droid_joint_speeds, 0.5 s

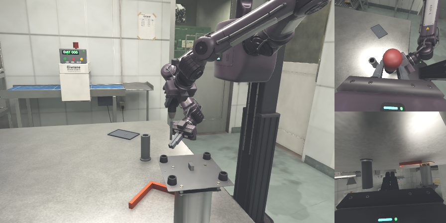R joints 56 12 -127 94 43 -47 -117, 419 142 68, 71 56 -43, -62 78 0, 2. L joints -42 118 22 123 -20 26 68, 428 148 247, 9 -68 -73, -99 -13 0, 33. Torso joints 763. Base. Camera 687 989 447, -27 -93 -25, -96 27 3

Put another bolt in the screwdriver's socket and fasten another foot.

[0.01, 0.00, 0.01, 0.01, -0.01, -0.01, 0.00, 1.00, 0.00, 0.00, 0.00, 0.00, 0.00, 0.00, 0.00, 1.00, 0.000, 0.000, 0.000, 0.000]
